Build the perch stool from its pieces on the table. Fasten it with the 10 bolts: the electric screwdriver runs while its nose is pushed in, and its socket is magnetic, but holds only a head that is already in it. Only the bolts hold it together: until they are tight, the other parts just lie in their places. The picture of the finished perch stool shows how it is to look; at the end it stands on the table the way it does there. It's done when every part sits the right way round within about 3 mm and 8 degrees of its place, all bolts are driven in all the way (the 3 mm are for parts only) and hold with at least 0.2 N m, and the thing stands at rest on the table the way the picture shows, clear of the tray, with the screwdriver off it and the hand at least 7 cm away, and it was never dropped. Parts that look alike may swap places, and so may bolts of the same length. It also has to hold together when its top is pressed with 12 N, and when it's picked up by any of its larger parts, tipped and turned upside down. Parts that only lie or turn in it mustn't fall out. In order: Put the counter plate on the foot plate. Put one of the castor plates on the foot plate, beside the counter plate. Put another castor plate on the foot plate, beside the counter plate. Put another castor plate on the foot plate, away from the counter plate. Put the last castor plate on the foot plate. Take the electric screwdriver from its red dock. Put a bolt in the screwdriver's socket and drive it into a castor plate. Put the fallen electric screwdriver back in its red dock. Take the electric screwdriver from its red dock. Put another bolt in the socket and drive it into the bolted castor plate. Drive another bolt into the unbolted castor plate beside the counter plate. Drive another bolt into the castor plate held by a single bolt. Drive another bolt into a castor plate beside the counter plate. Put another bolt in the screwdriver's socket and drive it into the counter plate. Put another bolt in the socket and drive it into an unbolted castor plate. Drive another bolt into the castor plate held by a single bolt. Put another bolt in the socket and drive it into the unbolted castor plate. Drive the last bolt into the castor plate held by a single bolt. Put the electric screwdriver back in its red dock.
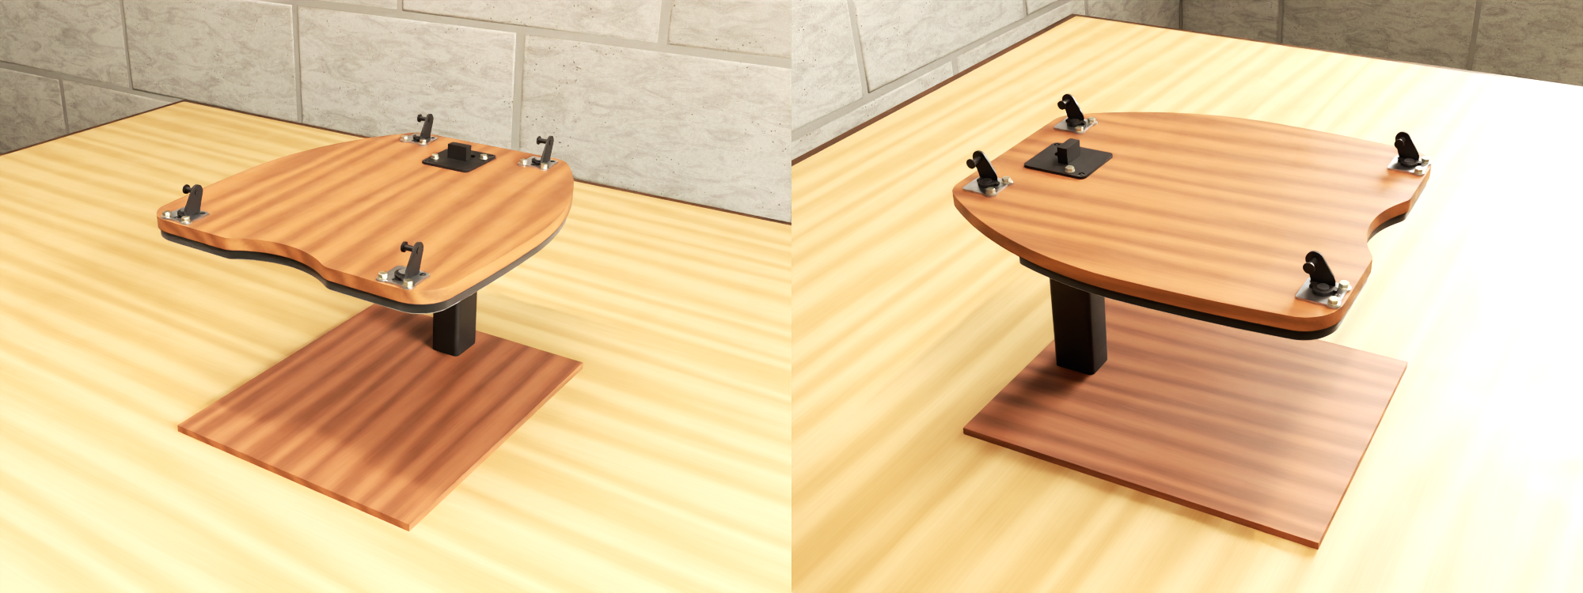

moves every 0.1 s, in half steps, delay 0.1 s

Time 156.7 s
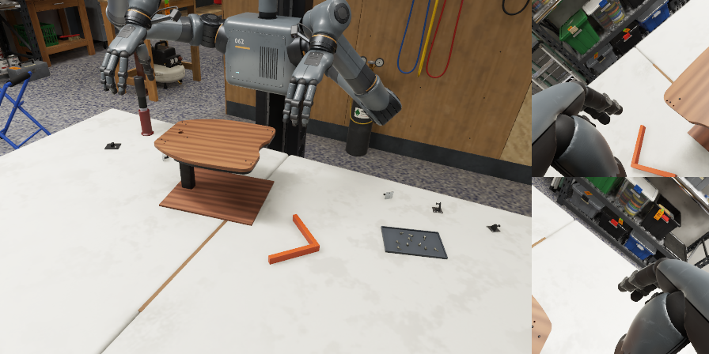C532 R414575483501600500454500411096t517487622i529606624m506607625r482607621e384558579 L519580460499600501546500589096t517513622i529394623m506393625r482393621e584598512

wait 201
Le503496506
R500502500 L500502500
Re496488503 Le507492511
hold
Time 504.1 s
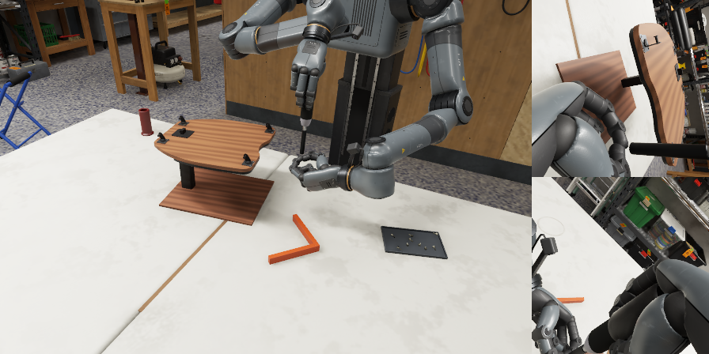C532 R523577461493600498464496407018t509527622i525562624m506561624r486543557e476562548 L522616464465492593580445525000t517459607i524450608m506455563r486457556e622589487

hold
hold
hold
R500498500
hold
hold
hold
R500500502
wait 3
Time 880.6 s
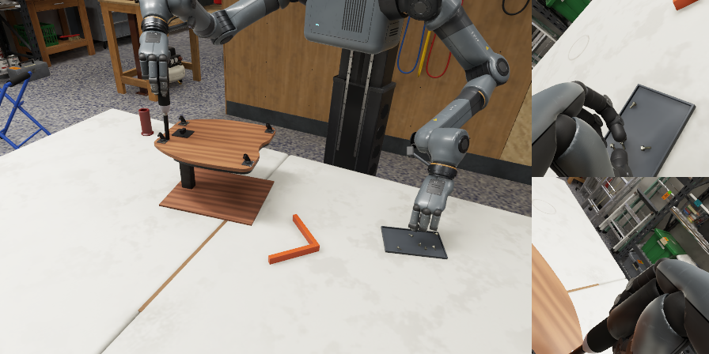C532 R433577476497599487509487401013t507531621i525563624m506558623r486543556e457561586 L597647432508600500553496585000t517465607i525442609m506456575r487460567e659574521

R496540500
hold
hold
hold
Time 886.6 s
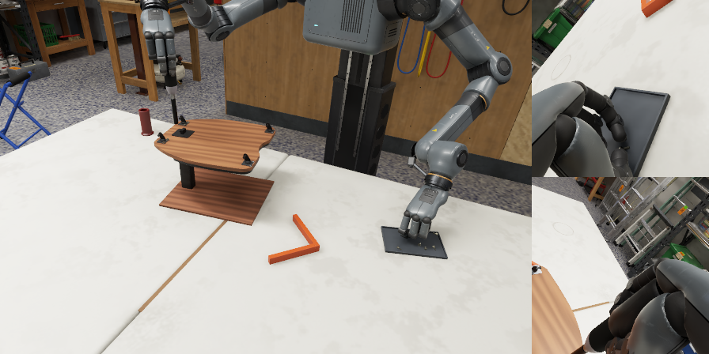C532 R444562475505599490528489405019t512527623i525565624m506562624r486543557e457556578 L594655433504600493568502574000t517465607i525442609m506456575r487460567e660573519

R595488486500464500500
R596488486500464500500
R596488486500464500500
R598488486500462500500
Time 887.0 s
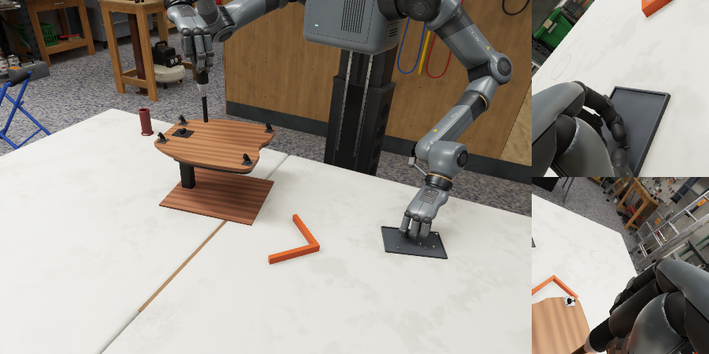C532 R465560472507599491553489416019t512528623i525565624m506562624r486543557e459556572 L594655434504600493567502574000t517465607i525442609m506456575r487460567e660573519

R598488486500462498500
R598492486500464498500
R598494486500464500500
R596498488500464500500
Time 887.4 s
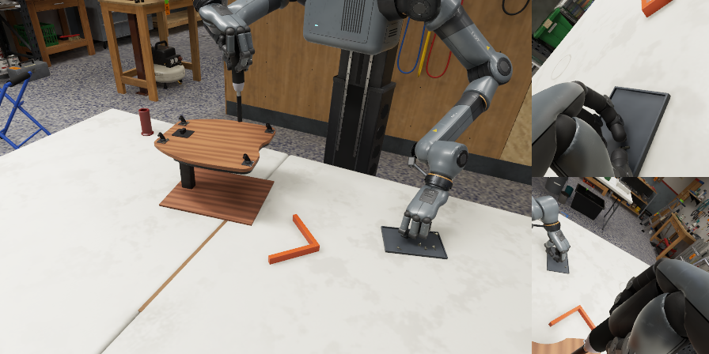C532 R487558469509599494575489434019t512528623i525565624m506562624r486543557e464554563 L594655433504600493567502574000t517465607i525442609m506456575r487460567e660573519

R596498488500464498500
R596500490500464498500
R592500489498464500500
R586500491498464500500
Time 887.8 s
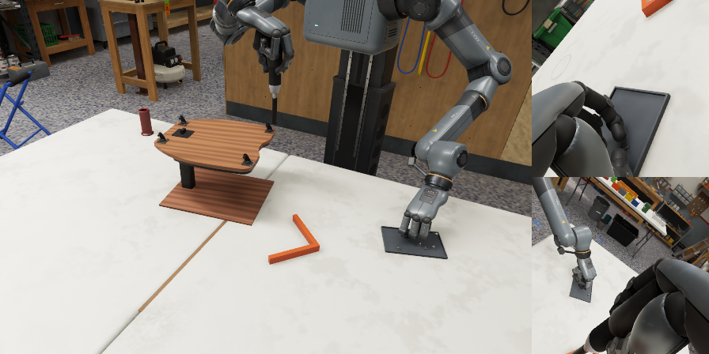C532 R509558466511599497590489458019t512528623i525565624m506562624r486543557e471552553 L594655433504600493567502574000t517465607i525442609m506456575r487460567e660573519

R571504493500464500500
R557508493500466500500e520468468
R539516495500472500500e504462480
R518522498500478500500e498470488
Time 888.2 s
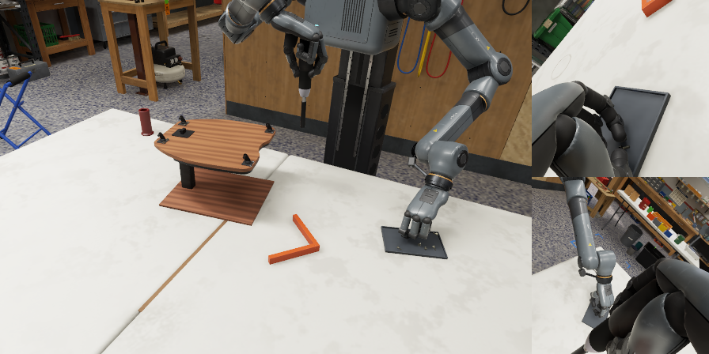C532 R524560465511599499598489484019t512528623i525565624m506562624r486543557e476546546 L594655433504600493567502574000t517465607i525442609m506456575r487460567e660573519

R504516500500488498500
hold
hold
R502498502
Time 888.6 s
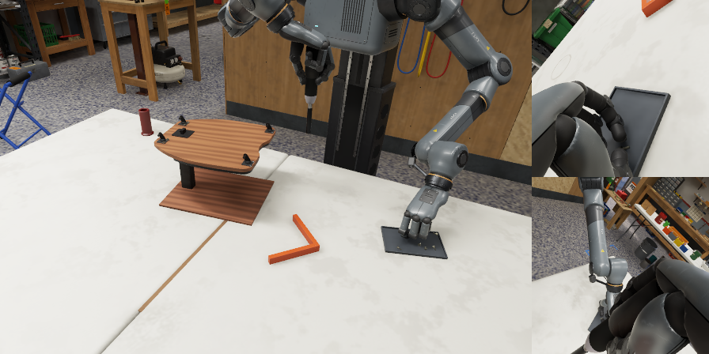C532 R525563464512599500599488491019t512528623i525565624m506562624r486543557e476545545 L594655433504600493567502574000t517465607i525442609m506456575r487460567e660573519

hold
hold
Rt507536485 L500502500
L500504500
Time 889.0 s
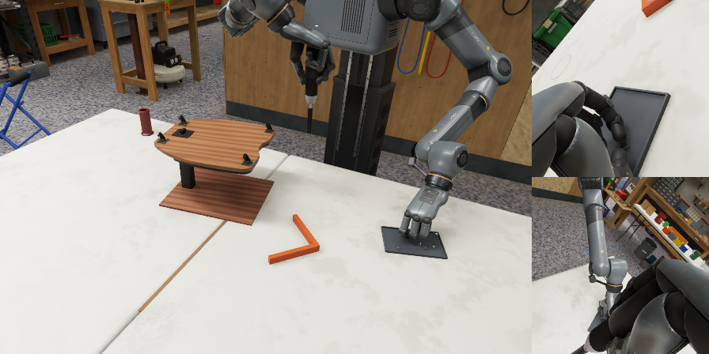C532 R525563465512599500599488491019t512528623i525565624m506562624r486543557e476545545 L594655433504600493567502574000t517465607i525442609m506456575r487460567e660573519

L500504502
L500504502
L500504500
L500502500
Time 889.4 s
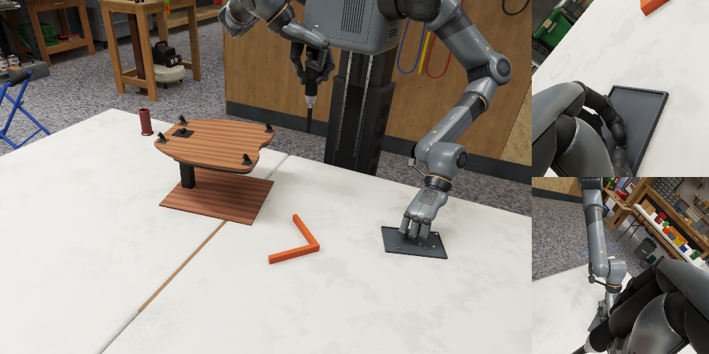C532 R525563465512599500599488491019t511528623i525565624m506562624r486543557e476545545 L594656434504600493567502574000t517465607i525442609m506456575r487460567e659574519

L502504500
hold
L500500500
Lt500501501
hold
L502500502
hold
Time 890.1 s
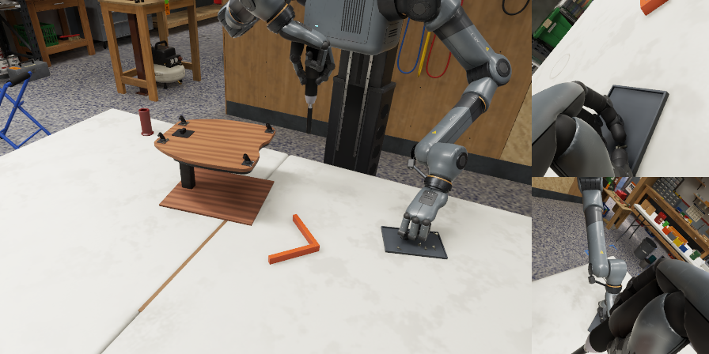C532 R525563465512599500599488491019t511528623i525565624m506562624r486543557e476545545 L594656433504600493568503574000t518465607i525442609m506456575r487460567e659574519

hold
L500500500
hold
Lt500495500i500505500
hold
Li500505500
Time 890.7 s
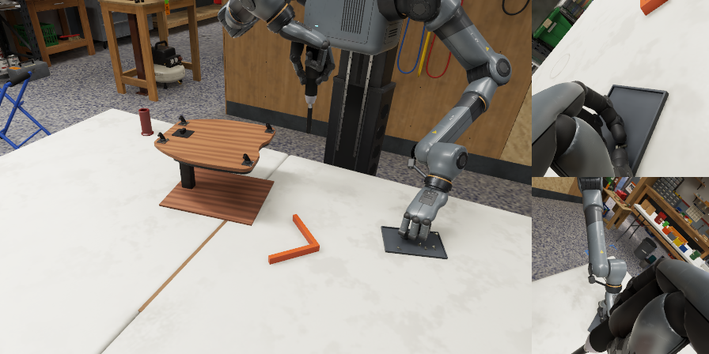C532 R525563465512599500599488491019t511528623i525565624m506562624r486543557e476545545 L594656434504600493567502574000t518462608i525445609m506456575r487460567e660574519

Lt500496500i500504500
Lt500501500i500501500
Lt500499499i500502499m500500498r500499499
Lm500500497r500500497
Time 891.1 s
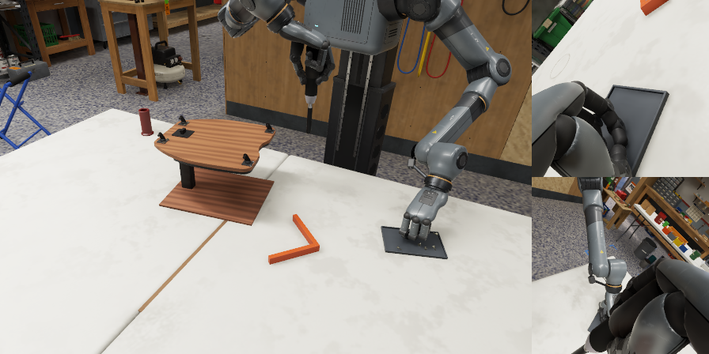C532 R525563465512599500599488491019t511528623i525565624m506562624r486543557e476545545 L594656433504600493567502574000t517461608i524448609m506456575r487460567e659574519

Lt500497499i500503499
Lt501496499i500504498m500500497r500500497
L500496500m500500497r500500497
L500494500m500500497r500500497
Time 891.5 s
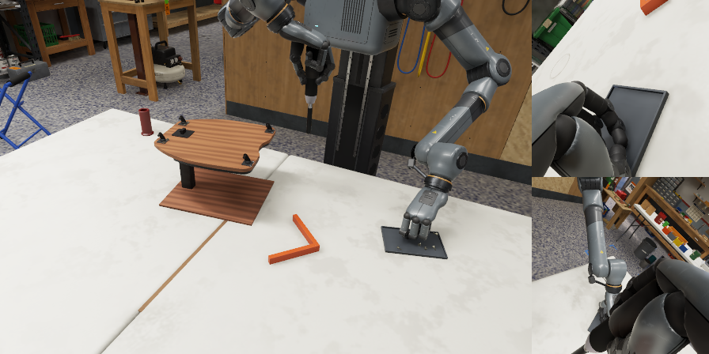C532 R525563465512599500599488491019t511528623i525565624m506562624r486543557e476545545 L594656433504600493567502574000t517460607i524448609m506456571r487460563e660574519

Rt508536485 L500490500m500500497r500500497
L500488502m500500497r500499498
L500486502
L500484500r500499499
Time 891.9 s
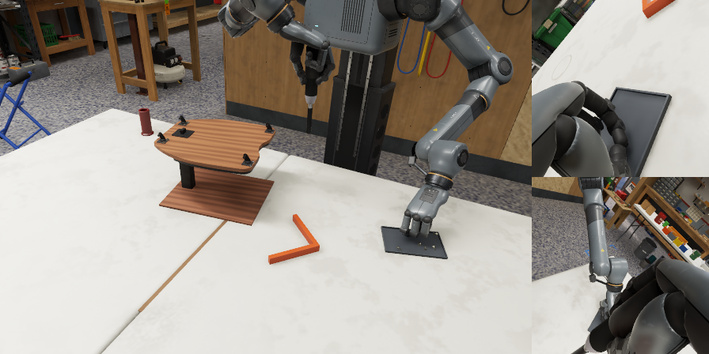C532 R525563465512599500599488491019t511528623i525565624m506562624r486543557e476545545 L594653434504600493567502574000t517460607i524448609m506456567r487459560e661573519

L500482500r500499499
hold
L502496500
hold
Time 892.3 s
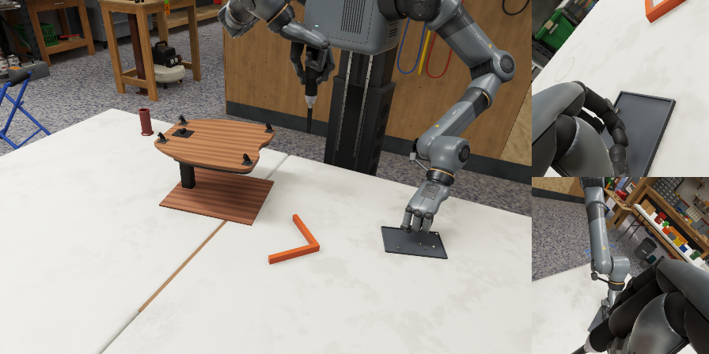C532 R525563465512599500599488491019t511528623i525565624m506562624r486543557e476545545 L594651433504600493567502574000t517460607i524448609m506456567r487458559e662571519

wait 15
Li500504497
hold
Rt509536485
hold
hold
hold
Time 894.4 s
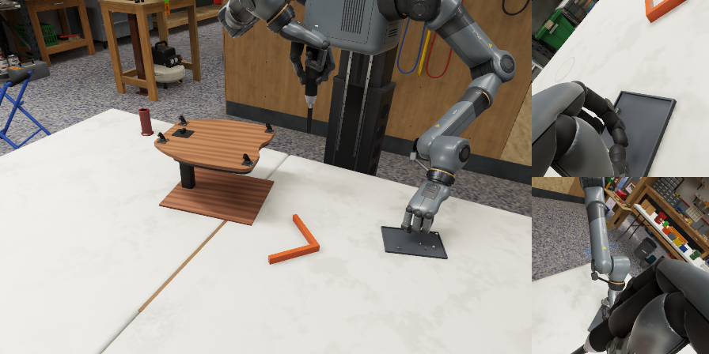C532 R525563465512599500599488491019t512528623i525565624m506562624r486543557e476545545 L594651433504600493567502574000t517460607i524448609m506456567r487458559e662571519

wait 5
Rt507536484
hold
hold
Rt508536485
hold
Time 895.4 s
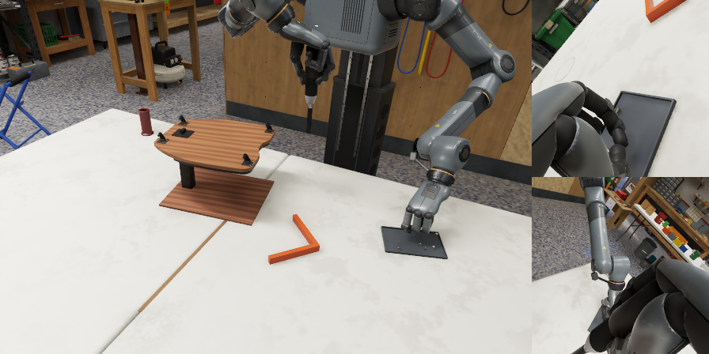C532 R525563465512599500599488491019t511528623i525565624m506562624r486543557e476545545 L594651433504600493567502574000t517460607i524448609m506456567r487458559e662571519

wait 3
Le490516515
Le476536533
Le465544542
Le459546541
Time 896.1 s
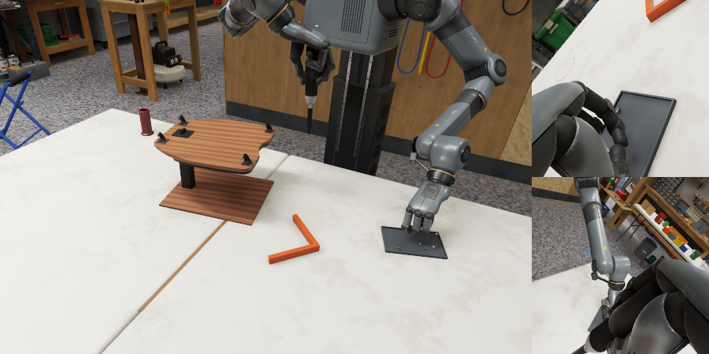C532 R525563465512599500599488491019t511528623i525565624m506562624r486543557e476545545 L594651433504600493567503574000t517460607i524448609m506456567r487458559e657577525

Le455546539
Le449546538
Le441542537
Le437538533
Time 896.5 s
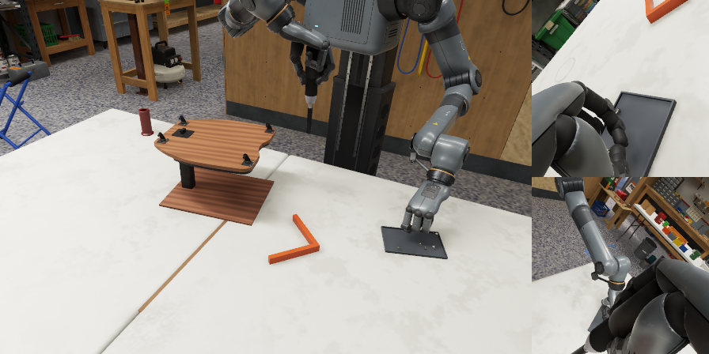C532 R525563465512599500599488491019t511528623i525565624m506562624r486543557e476545545 L594651433503600493568503574000t517460607i524448609m506456567r487458559e646587534

Le455526521
hold
hold
hold
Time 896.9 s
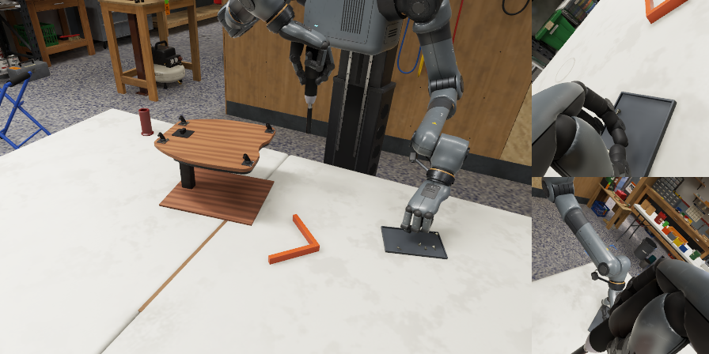C532 R525563465512599500599488491019t511528623i525565624m506562624r486543557e476545545 L594651433504600493568503574000t517460607i524448609m506456567r487458559e640590536

hold
hold
hold
hold
L498496502498504504500
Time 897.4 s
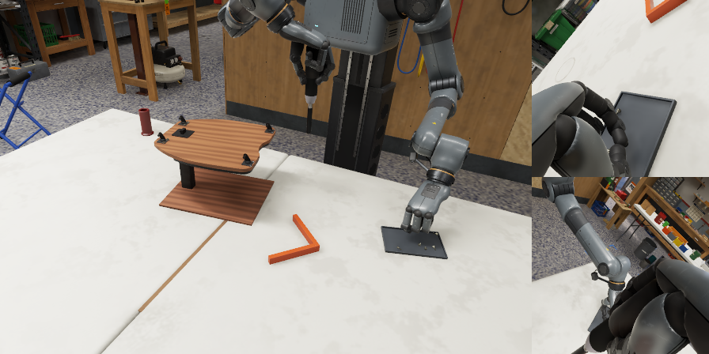C532 R525563465512599500599488491019t511528623i525565624m506562624r486543557e476545545 L594651433504600493568503574000t517460607i524448609m506456567r487458559e640590536

L494490503493510507500
L487484506488516513500
L479484507484522516500
L473484509482526518500
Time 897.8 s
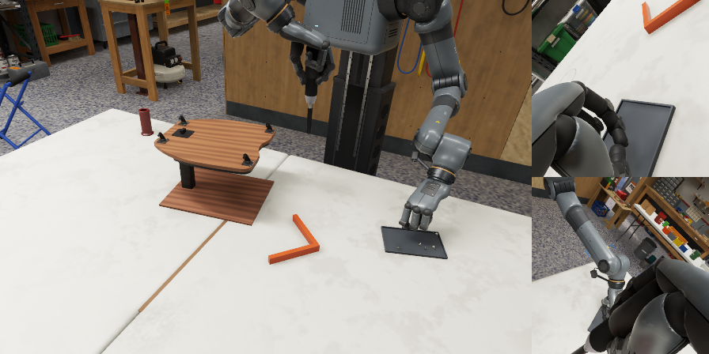C532 R525563465512599500599488491019t511528623i525565624m506562624r486543557e476545545 L592649434496599486574512567000t517459607i524448609m506456567r487458559e645587537

L465484510481528520500e536476488
L458484511481528520500
L454482510481526520500
L450480512481526520500
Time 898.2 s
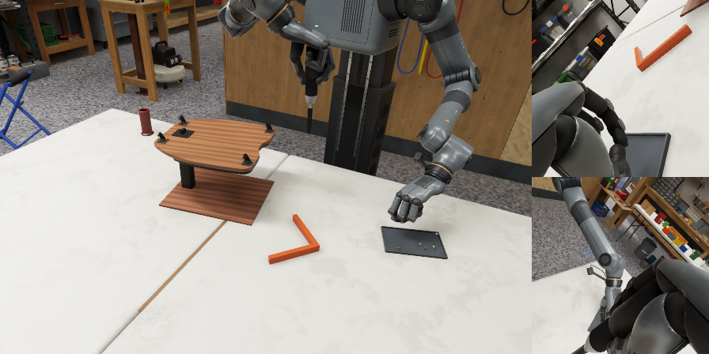C532 R525563465512599500599488491019t511528623i525565624m506562624r486543557e476545545 L583645436478594475583531547000t517459607i524448609m506456567r487458559e653582533

L448480514483526520500
L450480514483528520500e500500480
L450478514481528520500
L451474518481528520500
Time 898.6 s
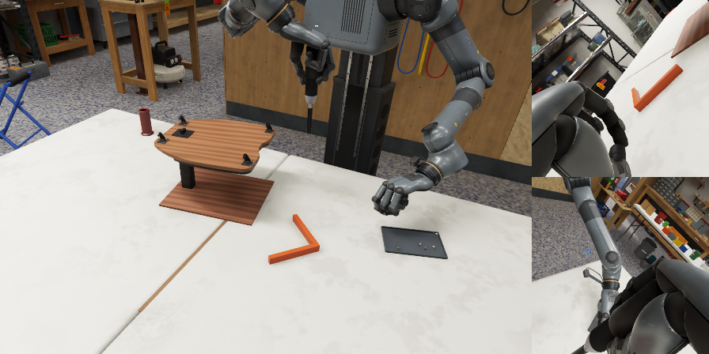C532 R525563465512599500599488491019t511528623i525565624m506562624r486543557e476545545 L571640439460586469584549525000t517459607i524448609m506456567r487458559e654581529

L453470520481528520500
L455470521481526520500
L457468519481526520500
Rm500484492 L463468520484528518500
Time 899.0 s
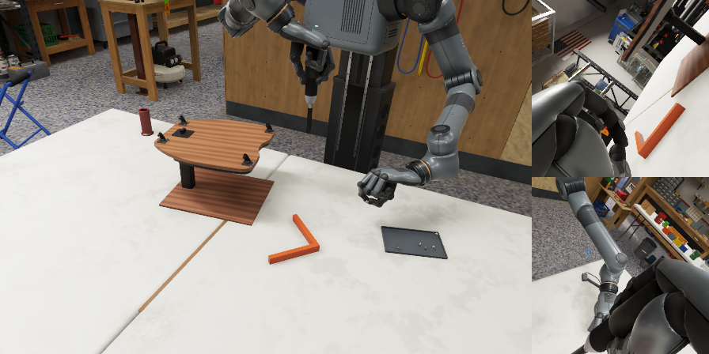C532 R525563465512599500599488491019t511528623i525565624m506562624r486543557e476545545 L560634443441574467578562500000t517459607i524448609m506456567r487458559e647587530

L465466522484528518500
L467464526481526520500
L468462528481526520500
L470462529482528518500
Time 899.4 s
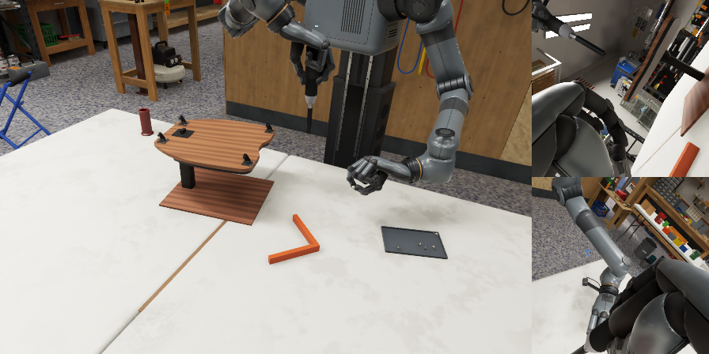C532 R525563464512599500599488491019t511528623i525565624m506562624r486543557e476545545 L552625448425559471566571475000t517459607i524448609m506456567r487458559e642590529

L472462529482528518500
L472464527484526518500
L473462525484526518500
L473462525481528520500e484504470
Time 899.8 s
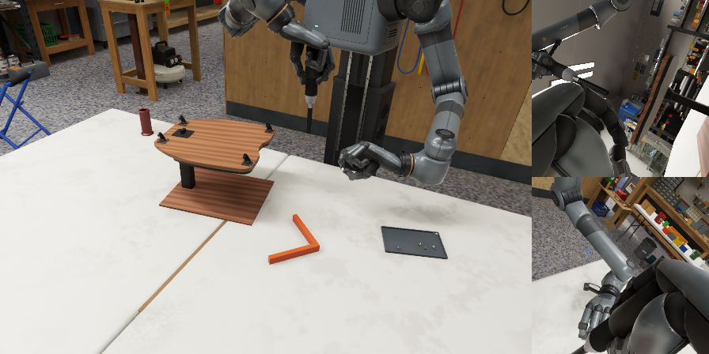C532 R525563465512599500599488491019t511528623i525565624m506562624r486543557e476545545 L546616455413545480548574454000t517459607i524448609m506456567r487458559e638592525

L473468523481528520500
L473470521482528518500
L473472521482526518500
L475474519482526518500
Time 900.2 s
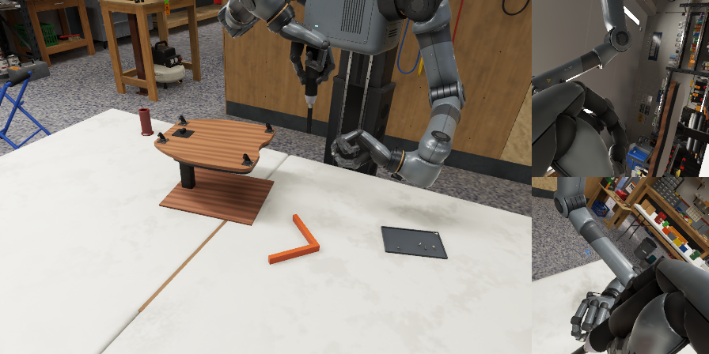C532 R525563465512599500599488491019t511528623i525565624m506562624r486543557e476545545 L540609460405529494526571435000t517459607i524448609m506456567r487458559e633593518

L476478515482528518500
L477482509482528518500
L477486507484526518500
L479490505486522516500
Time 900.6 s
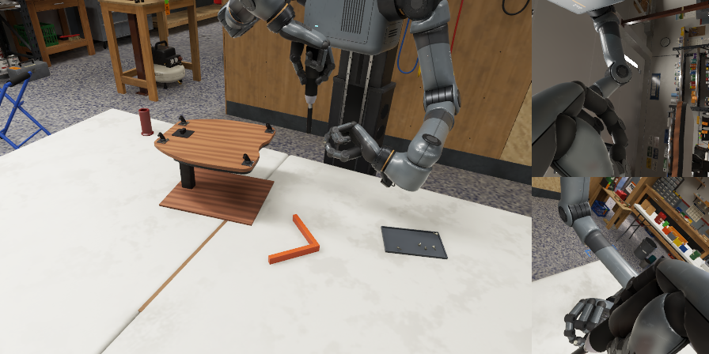C532 R525563465512599500599488491019t511528623i525565624m506562624r486543557e476545545 L535604464402516511501563422000t517459607i524448609m506456567r487458559e625593509

L483492504488518513500
L490494503493510505500
hold
hold
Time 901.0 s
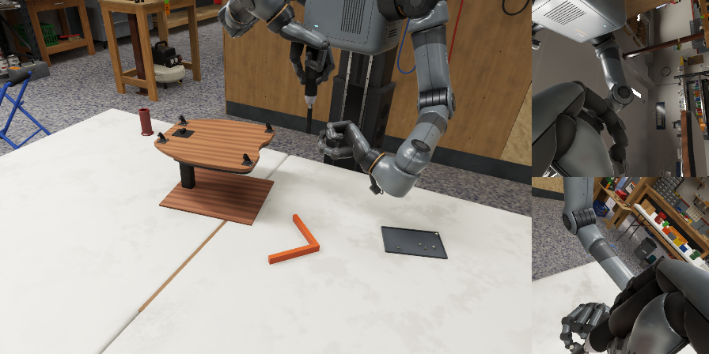C532 R525563465512599500599488491019t511528623i525565624m506562624r486543557e476545545 L531602465403509521488557419000t517459607i524448609m506456567r487458559e621593504

Li500505497
hold
L500500500
hold
Lt502497499
hold
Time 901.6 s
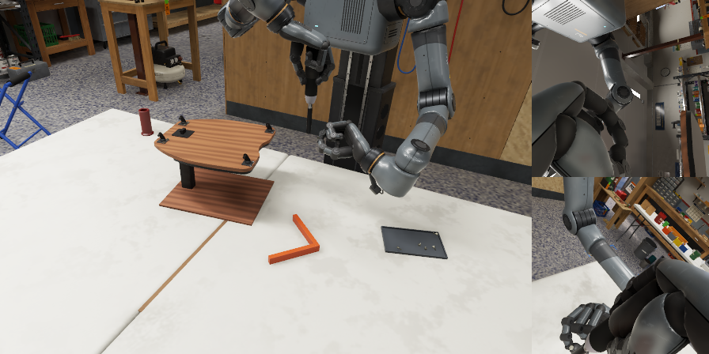C532 R525563465512599500599488491019t511528623i525565624m506562624r486543557e476545545 L532602465403510520489557419000t517460607i524449609m506456567r487458559e621593504

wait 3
L496500501
L488498501
L482498500
L480498498
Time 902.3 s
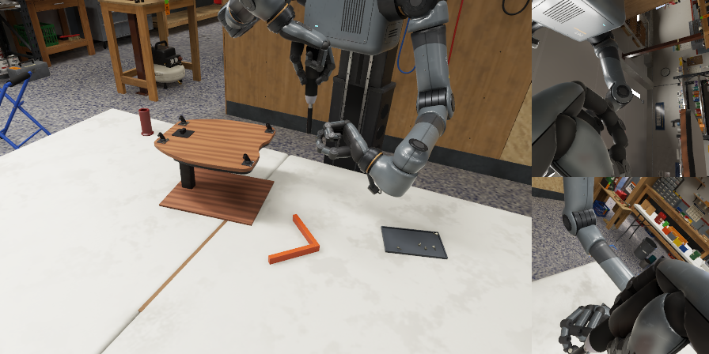C532 R525563465512599500599488491019t511528623i525565624m506562624r486543557e476545545 L529602464403510521489557419000t517460607i524449609m506456567r487458559e619593504

L482498498
L486498500
L492498501
L496496501
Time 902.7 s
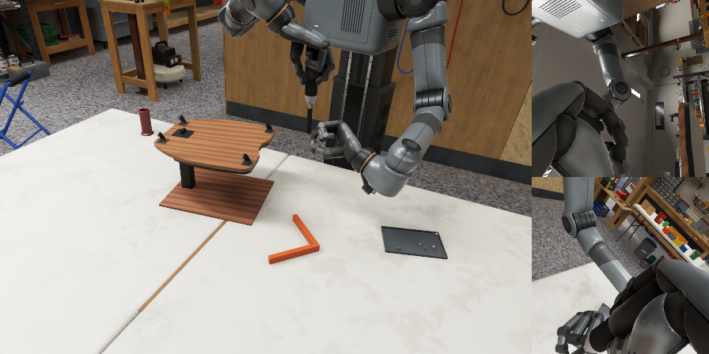C532 R525563465512599500599488491019t511528623i525565624m506562624r486543557e476545545 L526602464403510520489557419000t517460607i524449609m506456567r487458559e617593503

L498496504
L498496504
Rt509535485 L500496502
hold
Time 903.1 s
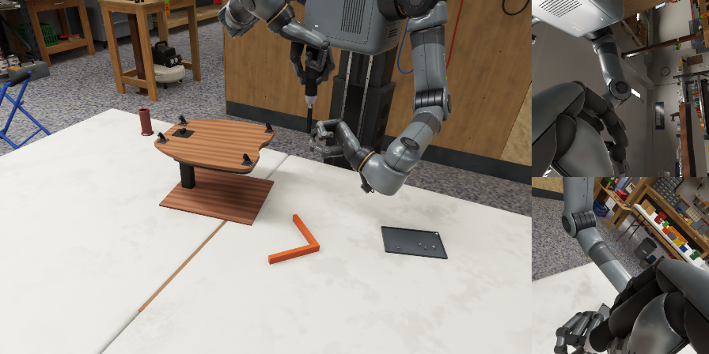C532 R525563465512599500599488491019t511528623i525565624m506562624r486543557e476545545 L526601464403510520489557419000t517460607i524449609m506456567r487458559e617593503

hold
L500498500
hold
hold
Rt507536485
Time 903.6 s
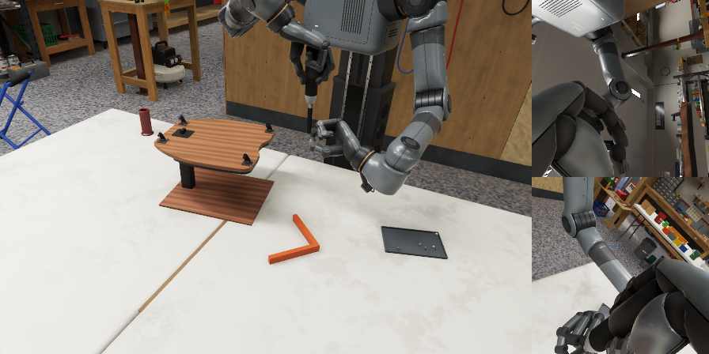C532 R525563465512599500599488491019t512528623i525565624m506562624r486543557e476545545 L526601464403510520489557419000t517460607i524449609m506456567r487458559e617593503

hold
hold
R502498500
R502500500
